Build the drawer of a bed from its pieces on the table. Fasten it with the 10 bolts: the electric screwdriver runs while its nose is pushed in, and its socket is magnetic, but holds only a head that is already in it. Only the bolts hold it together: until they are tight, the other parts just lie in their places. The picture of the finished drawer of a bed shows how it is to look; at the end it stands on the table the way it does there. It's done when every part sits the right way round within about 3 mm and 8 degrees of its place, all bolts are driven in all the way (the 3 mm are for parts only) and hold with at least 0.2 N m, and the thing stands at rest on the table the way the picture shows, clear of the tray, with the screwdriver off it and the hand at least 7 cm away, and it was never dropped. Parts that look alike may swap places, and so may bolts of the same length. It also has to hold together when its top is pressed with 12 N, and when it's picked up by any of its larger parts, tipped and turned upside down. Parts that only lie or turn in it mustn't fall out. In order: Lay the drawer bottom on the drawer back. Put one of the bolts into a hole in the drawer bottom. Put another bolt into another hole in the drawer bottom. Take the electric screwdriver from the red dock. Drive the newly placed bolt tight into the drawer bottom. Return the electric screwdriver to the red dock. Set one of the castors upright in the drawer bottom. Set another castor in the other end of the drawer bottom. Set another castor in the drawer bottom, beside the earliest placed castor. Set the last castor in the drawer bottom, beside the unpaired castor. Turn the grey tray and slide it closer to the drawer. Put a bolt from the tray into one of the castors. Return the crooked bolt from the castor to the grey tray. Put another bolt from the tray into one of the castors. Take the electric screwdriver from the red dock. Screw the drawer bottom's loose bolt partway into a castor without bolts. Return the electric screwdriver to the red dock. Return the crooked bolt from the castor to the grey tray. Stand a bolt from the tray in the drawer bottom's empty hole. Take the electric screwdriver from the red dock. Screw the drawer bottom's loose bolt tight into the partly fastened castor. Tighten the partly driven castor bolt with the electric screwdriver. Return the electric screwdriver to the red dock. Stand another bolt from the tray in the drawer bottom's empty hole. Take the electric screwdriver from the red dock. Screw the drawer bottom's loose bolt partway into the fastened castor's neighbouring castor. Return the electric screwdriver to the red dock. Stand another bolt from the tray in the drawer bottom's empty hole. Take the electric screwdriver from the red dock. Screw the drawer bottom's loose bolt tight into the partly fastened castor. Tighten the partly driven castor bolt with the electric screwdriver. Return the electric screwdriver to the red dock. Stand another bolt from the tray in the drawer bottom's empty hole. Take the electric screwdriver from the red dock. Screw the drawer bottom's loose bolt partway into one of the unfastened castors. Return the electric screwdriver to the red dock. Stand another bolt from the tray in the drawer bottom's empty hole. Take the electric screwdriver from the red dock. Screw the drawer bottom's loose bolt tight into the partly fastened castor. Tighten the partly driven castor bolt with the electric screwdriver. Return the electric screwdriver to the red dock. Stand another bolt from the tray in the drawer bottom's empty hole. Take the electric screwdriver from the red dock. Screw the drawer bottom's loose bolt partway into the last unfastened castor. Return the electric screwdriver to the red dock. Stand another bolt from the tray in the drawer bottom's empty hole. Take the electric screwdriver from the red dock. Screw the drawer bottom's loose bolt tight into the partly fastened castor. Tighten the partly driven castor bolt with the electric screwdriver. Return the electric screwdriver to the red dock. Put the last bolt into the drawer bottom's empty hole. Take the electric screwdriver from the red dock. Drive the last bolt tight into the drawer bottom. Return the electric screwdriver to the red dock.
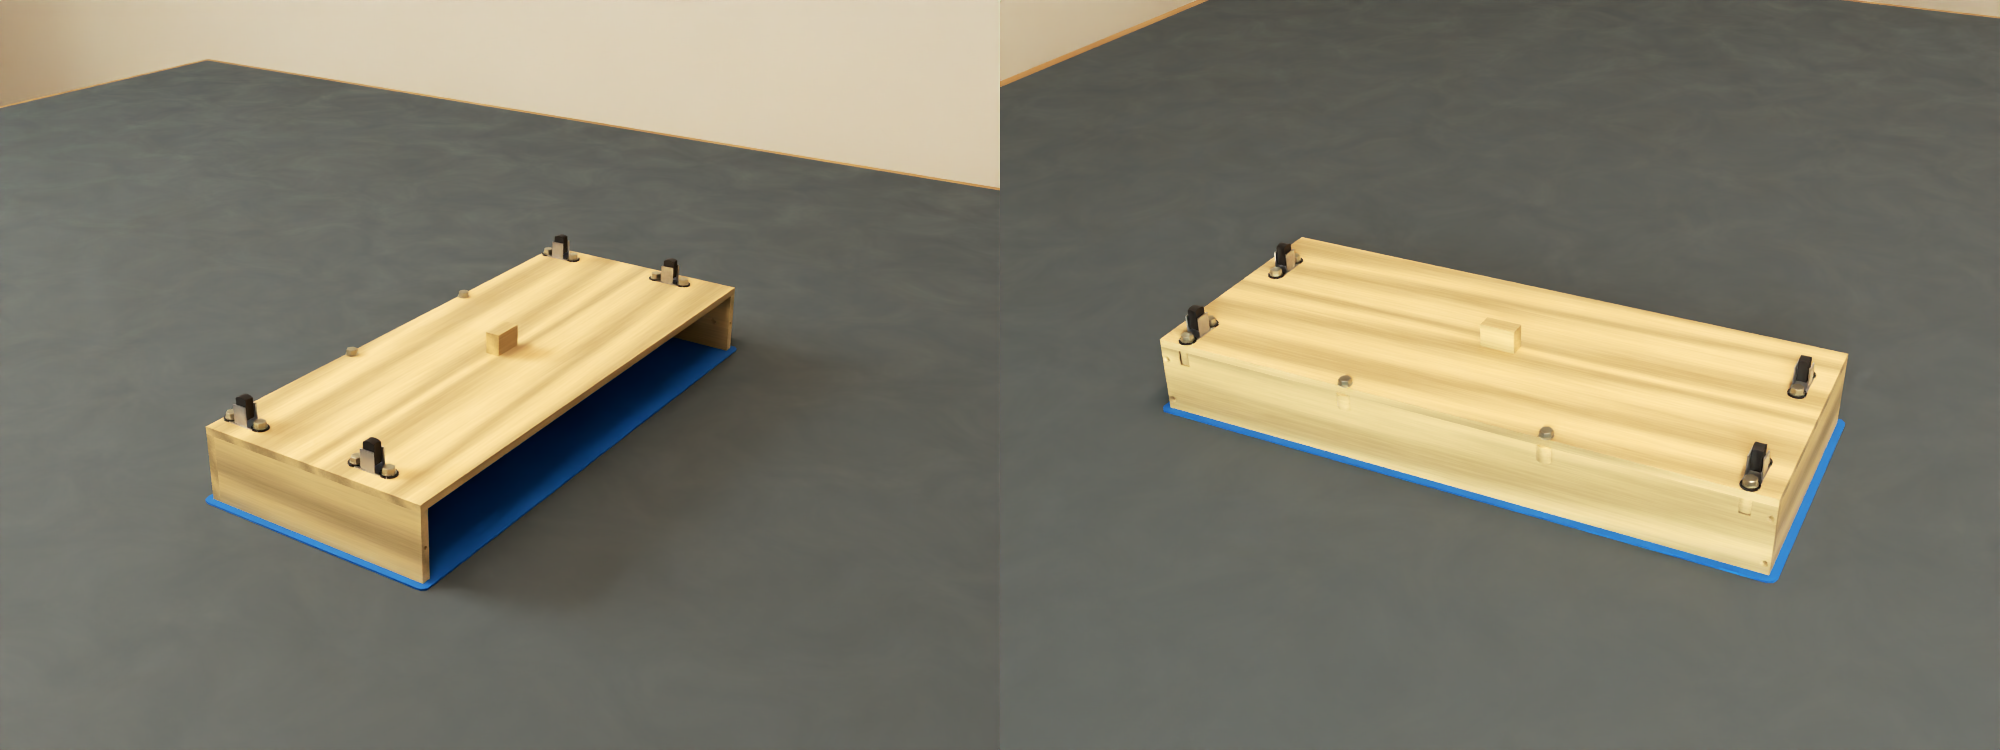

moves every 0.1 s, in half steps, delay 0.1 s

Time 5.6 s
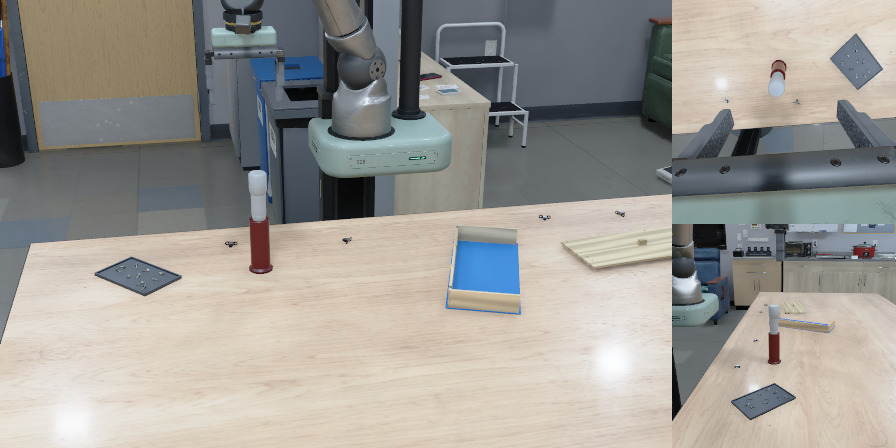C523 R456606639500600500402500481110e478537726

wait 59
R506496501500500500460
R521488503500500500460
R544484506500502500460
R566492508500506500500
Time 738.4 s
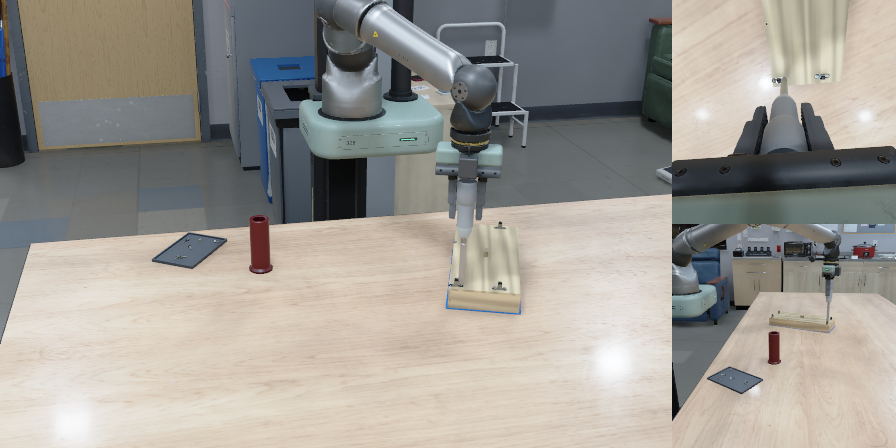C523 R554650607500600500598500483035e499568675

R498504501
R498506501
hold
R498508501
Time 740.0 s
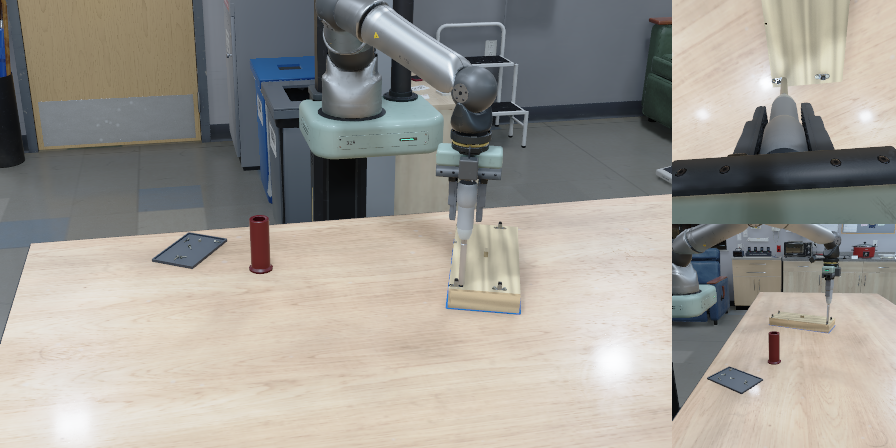C523 R554651607500600500598500483035e500568675

hold
hold
hold
R498502501
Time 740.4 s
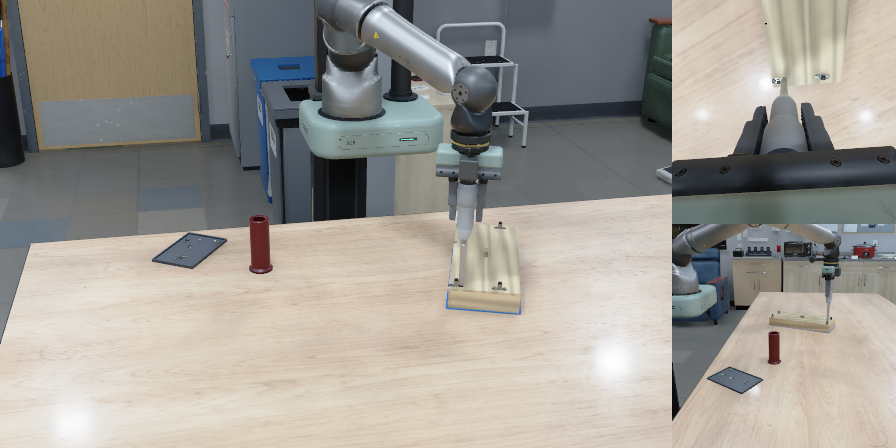C523 R554651607500600500598500483035e500568675

R498500501
R500500500
hold
hold
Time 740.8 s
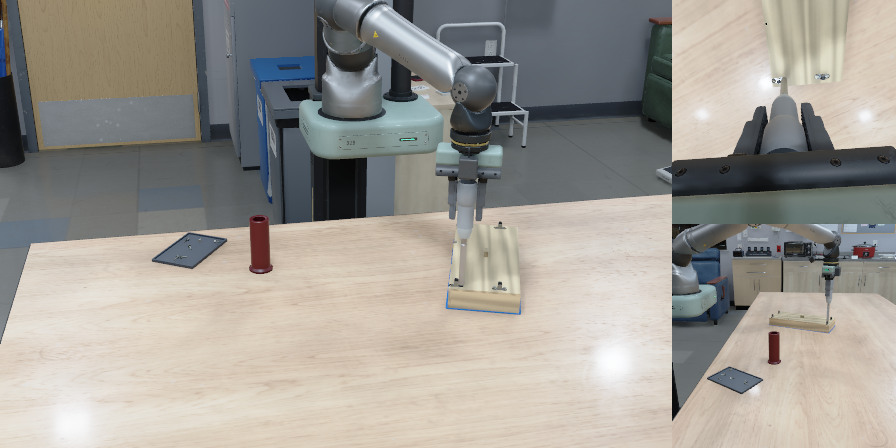C523 R554651607500600500598500483035e500568675

hold
hold
hold
hold
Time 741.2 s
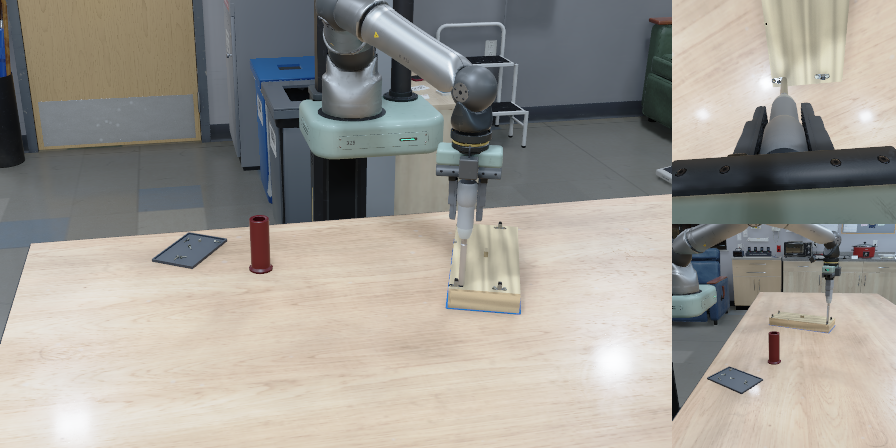C523 R554651606500600500598500483035e500568675

R503502503500500503500
R518500509494500515500
R531502516487500529500
R538506518487500534500
R537510519487500534500
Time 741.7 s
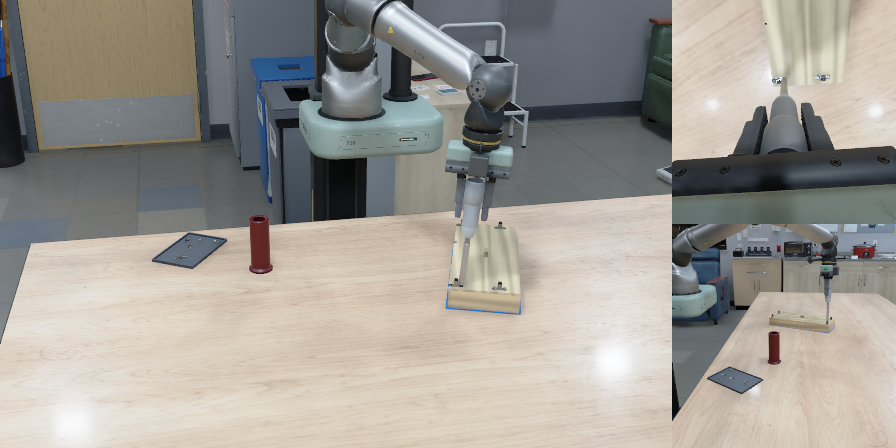C523 R559651609485599493597514482035e511564676

R535514518487500531500
R534514519489500530500
R527510514494500521500
R518504509499500508500
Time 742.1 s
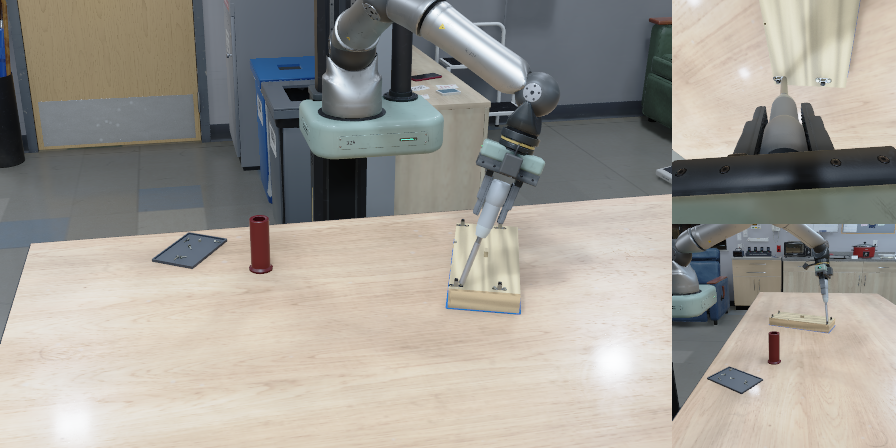C523 R566654612462591482592535480035e527565678

R505494503503500495500
R497488500505500488500
R491484495505500488500
R491482495505500488500
